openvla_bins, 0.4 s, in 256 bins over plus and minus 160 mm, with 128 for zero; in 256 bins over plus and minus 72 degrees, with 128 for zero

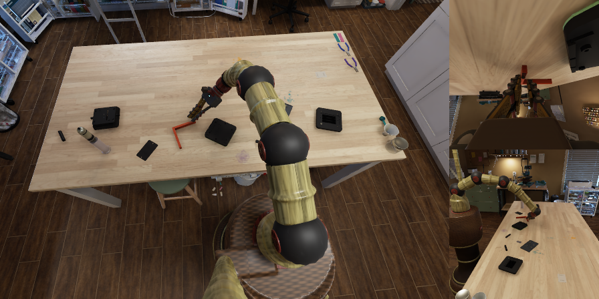R -168 -174 1083, -69 62 36, 51 78 -36, 13. Base. Camera 964, 0 -41 -91

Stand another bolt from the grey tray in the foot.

131 128 130 120 119 143 26 128 128 128
